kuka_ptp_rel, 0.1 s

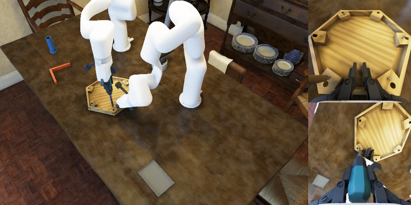R joints 40 21 11 90 -4 68 105, 439 107 224, 0 1 -100, -80 -59 -1, 33. L joints 39 10 -19 151 97 46 -153, 380 98 36, 7 -74 -67, -100 -8 0, 13. Camera 828 887 1084, -42 -48 -77, -75 66 0

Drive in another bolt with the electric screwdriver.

R: PTP_REL {A1 0.00, A2 0.10, A3 -0.02, A4 0.35, A5 -0.03, A6 -0.45, A7 0.02}
R: GRIP(20.2)
L: GRIP(12.8)
